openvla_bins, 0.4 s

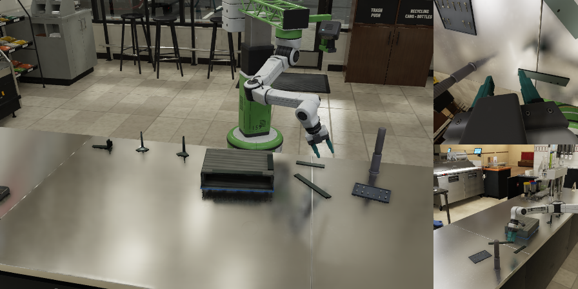R 490 35 1835, 47 79 39, -87 34 36, 54. Base. Camera 965, -1 -89 -45

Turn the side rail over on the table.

100 133 149 167 215 139 137 128 128 128
